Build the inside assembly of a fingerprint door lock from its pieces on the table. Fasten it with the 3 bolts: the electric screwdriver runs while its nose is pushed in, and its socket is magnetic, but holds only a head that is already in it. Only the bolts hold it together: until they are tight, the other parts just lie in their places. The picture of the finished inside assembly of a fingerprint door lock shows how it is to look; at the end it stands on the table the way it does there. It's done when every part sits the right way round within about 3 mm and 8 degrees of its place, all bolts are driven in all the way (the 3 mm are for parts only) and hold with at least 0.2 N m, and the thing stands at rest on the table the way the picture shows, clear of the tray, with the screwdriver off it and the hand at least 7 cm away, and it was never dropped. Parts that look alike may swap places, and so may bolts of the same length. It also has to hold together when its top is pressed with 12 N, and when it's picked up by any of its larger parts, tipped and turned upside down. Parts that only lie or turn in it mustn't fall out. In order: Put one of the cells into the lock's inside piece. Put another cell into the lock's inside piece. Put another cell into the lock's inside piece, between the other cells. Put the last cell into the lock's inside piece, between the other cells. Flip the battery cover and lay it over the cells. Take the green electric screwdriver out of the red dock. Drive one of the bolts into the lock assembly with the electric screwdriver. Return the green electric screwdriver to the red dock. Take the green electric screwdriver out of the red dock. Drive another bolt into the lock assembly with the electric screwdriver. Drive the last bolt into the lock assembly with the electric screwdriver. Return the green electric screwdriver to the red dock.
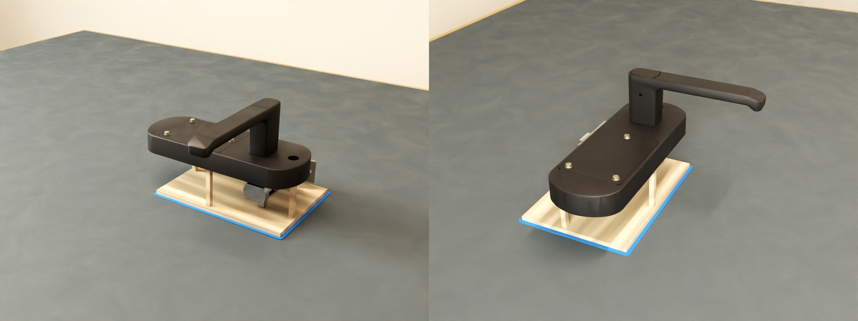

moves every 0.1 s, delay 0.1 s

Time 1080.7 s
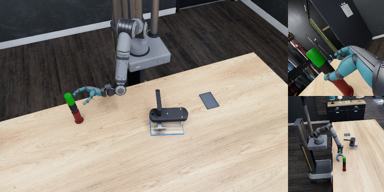C552 R419720420435507424424493564066t513500604i520579605m506579605e481654479

R502498502
hold
hold
hold
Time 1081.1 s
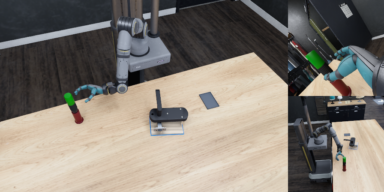C552 R421719422435507424424493564066t513500604i520579605m506579605e480653480

hold
hold
hold
hold
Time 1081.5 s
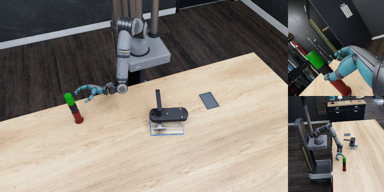C552 R421719422435506424424493564066t513500604i520579605m506579605e480653480

hold
hold
hold
hold
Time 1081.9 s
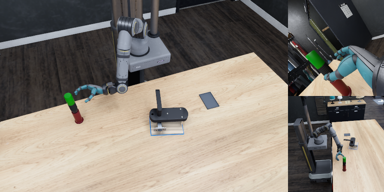C552 R421719422435506424424493564066t513500604i520579605m506579605e480653480

done
